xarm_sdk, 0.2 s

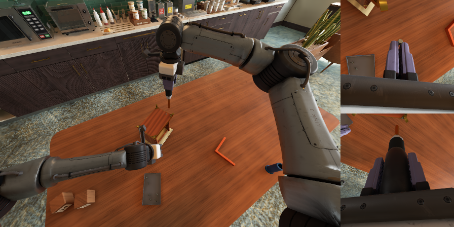R 559 -203 456, 1 1 -100, 73 -69 0, 34. L 419 -63 216, 24 -48 -84, -48 -82 33, 3. Base. Head -27 54. Camera 225 -33 761, 52 -27 -81, -45 -89 0
right.set_servo_cartesian([559.2, -202.6, 456.0, -179.9, -0.5, 46.6])
right.set_gripper_position(312)
left.set_servo_cartesian([419.3, -62.9, 216.0, 158.8, -25.3, -20.9])
left.set_gripper_position(23)
base.move(0.0, 0.0, 0.0)
head.move(-27.0, 53.9)

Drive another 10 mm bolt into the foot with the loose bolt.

right.set_servo_cartesian([559.4, -202.8, 457.1, -179.9, -0.6, 46.6])
right.set_gripper_position(0)
left.set_servo_cartesian([459.2, -85.3, 243.4, 160.6, -41.4, -26.0])
left.set_gripper_position(49)
base.move(0.1, 0.0, 0.0)
head.move(-27.1, 53.9)
